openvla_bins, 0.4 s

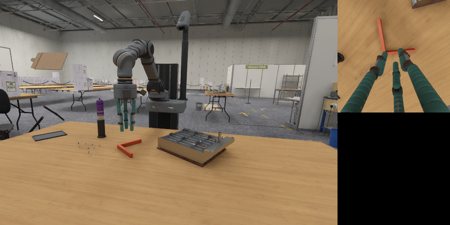R -195 69 743, -2 98 20, 98 6 -19, 34. Base. Camera 1086, 2 -98 -19

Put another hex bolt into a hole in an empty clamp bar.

59 123 145 126 129 129 68 128 128 128
